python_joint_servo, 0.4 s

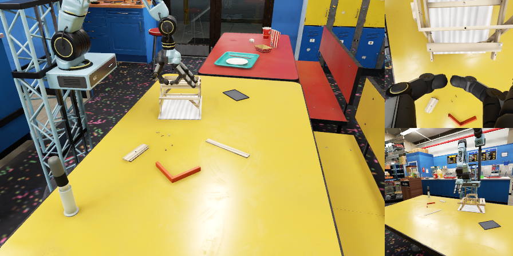R joints 4 18 8 132 -6 31 8, 519 23 200, -2 -1 -100, 100 1 -2, 4, tips 0 -15 158, 30 124 157, 0 12 160, -30 123 159. Torso joints 510. Base. Camera 825 -1326 729, -12 86 -49, 99 14 -1
arm.servo_j([0.071, 0.315, 0.141, 2.298, -0.104, 0.549, 0.141])
arm.gripper.move(0.004)
arm.move_thumb(0.000, -0.015, 0.158)
arm.move_index(0.030, 0.124, 0.157)
arm.move_middle(0.000, 0.012, 0.160)
arm.move_ring(-0.030, 0.123, 0.159)
torso.move(0.510)
base.move(0.000, 0.000, 0.000)

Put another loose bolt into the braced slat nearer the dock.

arm.servo_j([0.103, 0.279, 0.164, 2.358, -0.104, 0.455, 0.053])
arm.move_ring(-0.030, 0.125, 0.156)
